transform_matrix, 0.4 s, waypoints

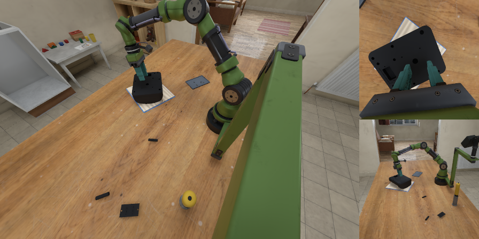R 478 27 142, -20 5 -98, -38 92 13, 42. Camera 16 436 537, 29 -51 -81, -87 -49 0
matrix: -0.904 -0.379 -0.198 0.478 -0.396 0.917 0.054 0.027 0.161 0.127 -0.979 0.142; gripper: 0.042

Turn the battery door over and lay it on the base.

matrix: -0.926 -0.162 -0.341 0.423 -0.220 0.965 0.140 0.109 0.307 0.205 -0.929 0.151; gripper: 0.052
